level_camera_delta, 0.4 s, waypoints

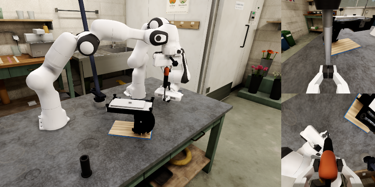R 177 305 1066, 1 100 -3, -93 0 -35, 34. L 182 521 1077, -48 15 -86, -87 1 49, 2. Camera 649, 1 41 91, 100 -2 0

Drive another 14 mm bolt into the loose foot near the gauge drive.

R500499500500520500466 L500500500500500500498
